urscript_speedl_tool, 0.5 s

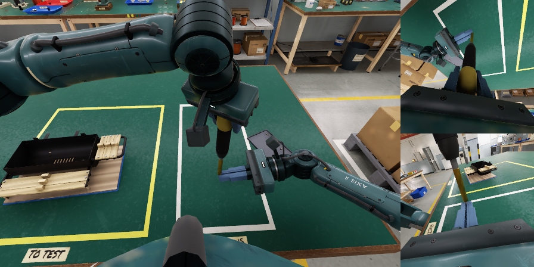R 61 451 287, -98 20 -5, -5 0 100, 2. L 54 262 292, 25 90 36, -83 0 56, 35. Base. Camera 532, 0 71 71, 100 0 0

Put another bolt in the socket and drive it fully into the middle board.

speedl(in_tool([0.000, 0.000, 0.000, 0.00, 0.00, 0.00]), a=5) # right
rq_move(255) # right
speedl(in_tool([0.002, -0.004, -0.001, 0.31, 0.00, 0.62]), a=5) # left
rq_move(255) # left
set_base([0.000, 0.000, 0.000])
